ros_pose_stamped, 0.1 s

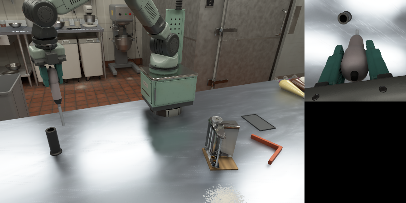R 226 -549 324, -14 -4 -99, -34 94 1, 35. Camera 975 -466 579, -84 32 -44, 35 94 1
pose: {position: {x: 0.2256, y: -0.5491, z: 0.3240}, orientation: {x: 0.173, y: -0.982, z: 0.005, w: 0.072}}
gripper: {position: 0.0353}

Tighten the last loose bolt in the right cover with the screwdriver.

pose: {position: {x: 0.2477, y: -0.5070, z: 0.3329}, orientation: {x: 0.111, y: -0.991, z: -0.008, w: 0.073}}
gripper: {position: 0.0011}
